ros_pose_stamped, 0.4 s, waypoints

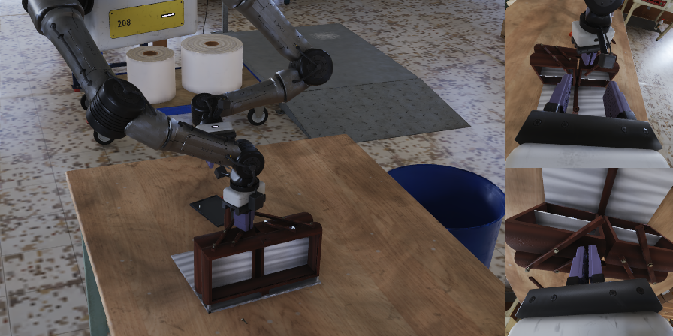R 466 35 180, 0 0 -100, -20 98 0, 5. L 308 81 274, 90 -25 -36, -27 -96 0, 54. Base. Camera 1778 -906 1174, -71 52 -46, 58 81 2
right_pose: {position: {x: 0.4656, y: 0.0354, z: 0.1795}, orientation: {x: 0.102, y: -0.995, z: 0.000, w: 0.002}}
right_gripper: {position: 0.0052}
left_pose: {position: {x: 0.3082, y: 0.0806, z: 0.2742}, orientation: {x: 0.818, y: -0.114, z: 0.559, w: 0.077}}
left_gripper: {position: 0.0541}
base: {forward: 0.0000, left: 0.0000, turn_left: 0.000}

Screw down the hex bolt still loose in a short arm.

right_pose: {position: {x: 0.4674, y: 0.0366, z: 0.1786}, orientation: {x: -0.371, y: -0.928, z: -0.003, w: -0.002}}
right_gripper: {position: 0.0001}
left_pose: {position: {x: 0.3087, y: 0.0807, z: 0.2742}, orientation: {x: 0.818, y: -0.114, z: 0.559, w: 0.077}}
base: {forward: 0.0001, left: 0.0002, turn_left: 0.000}
